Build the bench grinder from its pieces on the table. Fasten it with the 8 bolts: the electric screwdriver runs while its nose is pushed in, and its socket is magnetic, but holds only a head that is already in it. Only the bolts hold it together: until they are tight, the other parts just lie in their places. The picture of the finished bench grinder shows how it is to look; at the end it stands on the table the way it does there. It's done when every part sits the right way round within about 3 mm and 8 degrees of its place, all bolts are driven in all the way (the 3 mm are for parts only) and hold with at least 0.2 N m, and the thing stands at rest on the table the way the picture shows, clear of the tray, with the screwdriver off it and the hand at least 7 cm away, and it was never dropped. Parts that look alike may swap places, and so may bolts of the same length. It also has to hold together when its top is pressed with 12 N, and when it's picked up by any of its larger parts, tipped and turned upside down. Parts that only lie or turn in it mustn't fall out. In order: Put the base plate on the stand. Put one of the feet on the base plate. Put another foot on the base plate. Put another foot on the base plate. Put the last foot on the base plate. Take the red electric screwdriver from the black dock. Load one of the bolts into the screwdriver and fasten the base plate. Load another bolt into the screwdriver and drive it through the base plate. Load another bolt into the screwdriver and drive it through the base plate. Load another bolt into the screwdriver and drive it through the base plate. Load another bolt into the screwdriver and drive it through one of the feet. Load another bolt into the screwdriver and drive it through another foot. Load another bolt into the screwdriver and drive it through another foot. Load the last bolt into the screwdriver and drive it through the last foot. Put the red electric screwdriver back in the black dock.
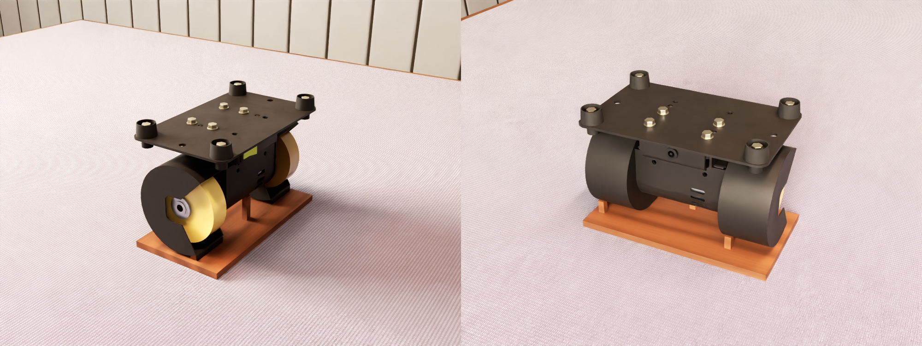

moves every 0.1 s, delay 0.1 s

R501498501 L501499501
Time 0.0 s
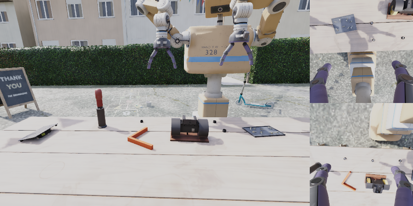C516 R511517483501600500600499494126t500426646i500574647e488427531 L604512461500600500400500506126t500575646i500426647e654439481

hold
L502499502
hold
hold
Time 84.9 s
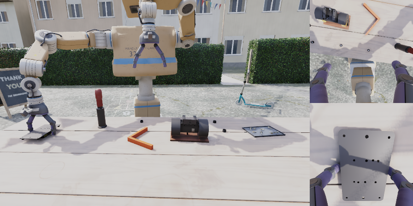C516 R364589429500600500401500512095t500447646i500559647e364483472 L495513452500600500401500487126t500575646i500426647e541439481

Rt500501500
Ri500494501
Rt500506500i500485501
Rt500513500i500475500
Rt500515500i500473500
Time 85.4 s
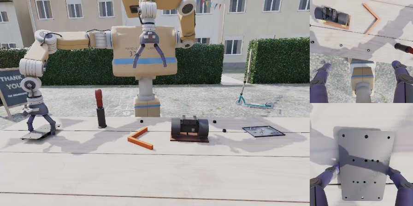C516 R364589429500600500401500512083t500451646i500550647e364483472 L495513452500600500401500487126t500575646i500426647e540439481

Rt500517499i500476498
Rt500518499i500477498
R501497501t500518498i500479498
hold
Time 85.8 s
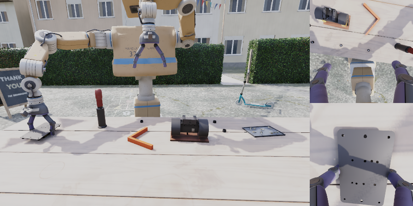C516 R364589429500600500401500512075t500454646i500545646e364483472 L495513452500600500401500487126t500575646i500426647e541439481

Rt500517498
R501497502
hold
hold
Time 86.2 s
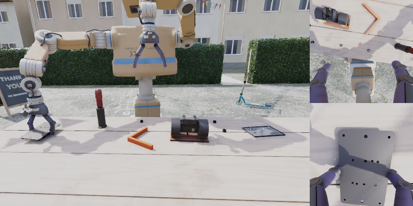C516 R364589429500600500401500512075t500454646i500545646e364483472 L495513452500600500401500487126t500575646i500426647e541439481

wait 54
R500495501
R500491501
R501484501
R502477501
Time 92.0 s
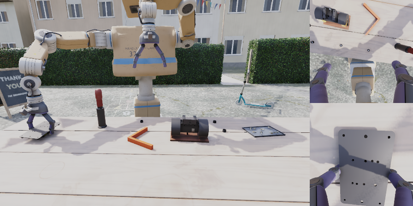C516 R364586429500600500401500512075t500454646i500545646e363481473 L495513452500600500401500487126t500575646i500426647e541439481

R502467501
R501459502
R501453501
R501450501
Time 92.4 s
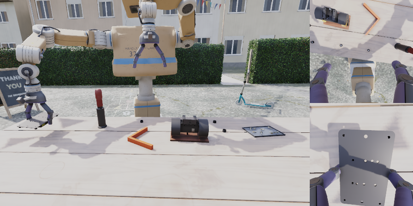C516 R364570429500600500401500512075t500454646i500545646e359473477 L495513452500600500401500487126t500575646i500426647e541439481

R501449500
R501449500i500479499
R501448502
R501449504e505475501
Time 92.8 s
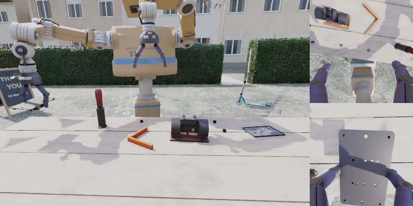C516 R364549429500600500401500512075t500454646i500545646e358464481 L495513452500600500401500487126t500575646i500426647e541439481

R501450502e510470499
R501452500
R502458500
R502465501
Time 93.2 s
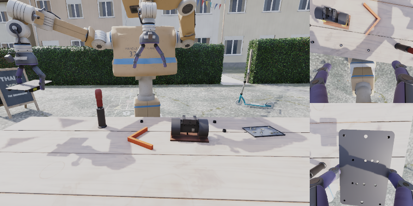C516 R364529429500600500401500512075t500454646i500545646e361452482 L495513452500600500401500487126t500575646i500426647e541439481

R501475502
R500484502
R500492501
hold
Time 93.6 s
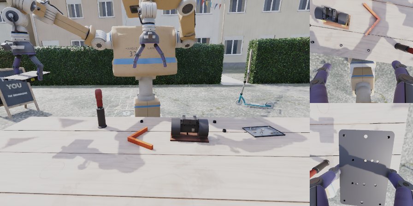C516 R364522429500600500401500512075t500454646i500545646e364447482 L495513452500600500401500487126t500575646i500426647e540439481

hold
hold
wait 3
B500501500
B501506498
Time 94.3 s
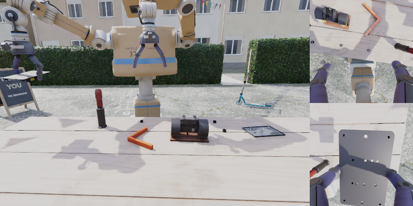C516 R364523429500600500401500512075t500454646i500545646e364447482 L495513452500600500401500487126t500575646i500426647e541439481

B502515496
B502525494
B503533492
R503497503 B505542489
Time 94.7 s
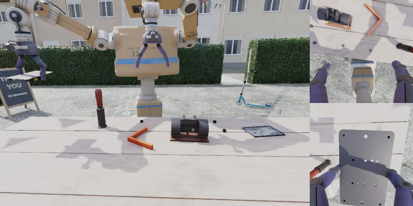C516 R370523431500600500401500513075t500454646i500545646e374446484 L502513452500600500401500489126t500575646i500426647e551439480

B506549487
B506555486
B507561485
B508565483
